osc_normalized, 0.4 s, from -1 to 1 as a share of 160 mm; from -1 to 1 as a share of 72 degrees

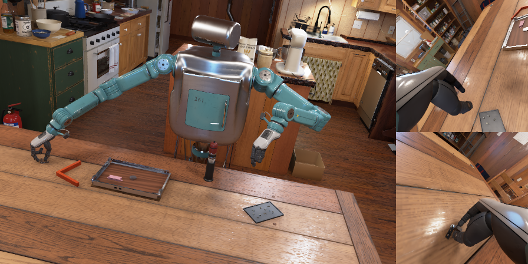R 416 -707 16, 0 -1 -100, 60 -80 0, 6, tips 15 31 124, 16 62 124, 6 43 72. L 471 256 244, 0 0 -100, -86 51 0, 15, tips 15 -26 125, 15 -68 125, 6 -43 74. Base. Camera 1666 135 911, -89 -10 -44, -16 98 12

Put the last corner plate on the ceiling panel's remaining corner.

[0.000, 0.000, 0.000, 0.000, 0.000, 0.000, 0.93, -0.001, 0.034, 0.001, 0.001, -0.021, 0.000, 0.000, 0.000, 0.000, 0.000, 0.000, 0.000, 0.000, 0.000, 0.000, 0.70, 0.000, 0.000, 0.000, 0.000, 0.000, 0.000, 0.000, 0.000, 0.000, 0.000, 0.000, 0.000]
